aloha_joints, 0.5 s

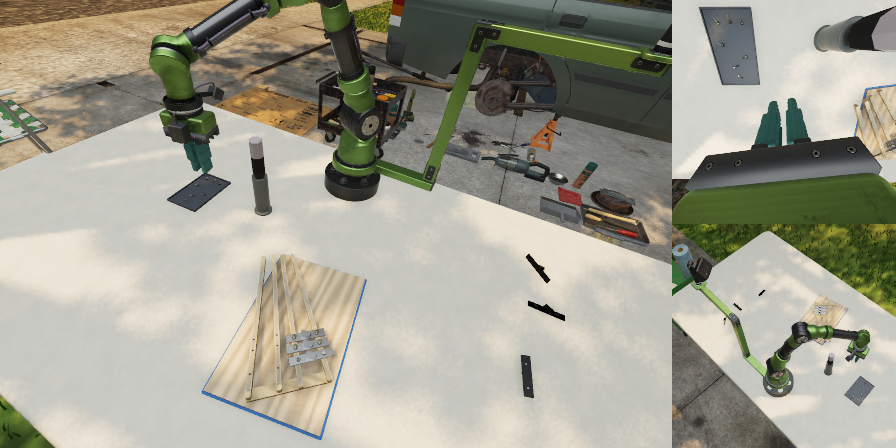R joints 31 19 -5 99 -19 75 -71, 334 -236 163, -2 1 -100, -23 97 1, 13. Camera 721 275 562, -66 -29 -69, -47 88 8
[0.539, 0.332, -0.092, 1.724, -0.334, 1.307, -1.245, 0.14]

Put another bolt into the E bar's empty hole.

[0.767, 0.436, -0.024, 1.732, -0.304, 1.160, -1.951, 0.14]
